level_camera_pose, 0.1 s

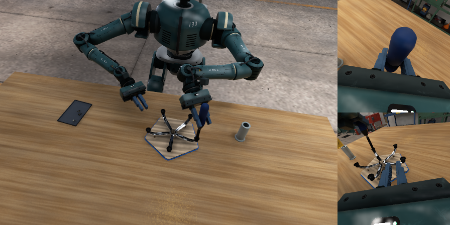R -66 701 684, 56 21 -80, -82 0 -57, 13. L 172 625 542, 34 47 -81, -92 0 -39, 31. Base. Camera 808, 5 73 68, 100 -6 0
R483675421556521420418500443013 L543656386534547419408500461031 B500500500

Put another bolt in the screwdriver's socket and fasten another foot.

L543658385534547419408500461000
